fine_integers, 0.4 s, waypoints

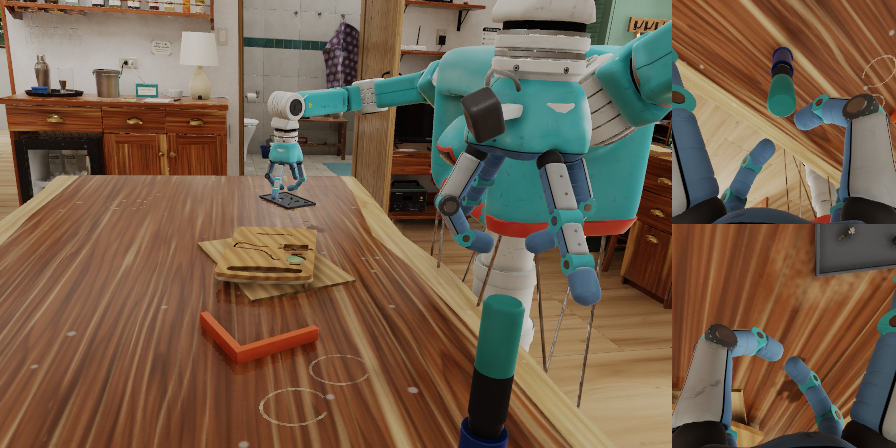R 436 -383 829, -1 -2 -100, -95 32 1, 8, tips 0 -11 111, 96 0 108, 0 10 111, -93 0 111. L 298 596 1032, 0 0 -100, 100 3 0, 26, tips 0 20 111, 96 0 109, 0 -20 111, -92 0 112. Base. Camera 477 953 1166, -12 -95 -30, -99 12 5
43634,-38320,82944,18230,-25276,182,780,0,-1071,11100,9628,0,10838,0,1049,11127,-9347,0,11099,29795,59558,103167,21882,22509,-29,2626,0,1991,11100,9612,0,10870,0,-1975,11146,-9235,0,11191,0,0,0

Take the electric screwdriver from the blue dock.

42553,-46739,79536,16882,-26167,249,767,0,-1076,11094,9709,0,10798,0,1061,11123,-9663,0,10792,29815,59561,103157,21882,22509,-26,2623,0,1986,11100,9611,0,10885,0,-1986,11140,-9599,0,10837,15,0,4
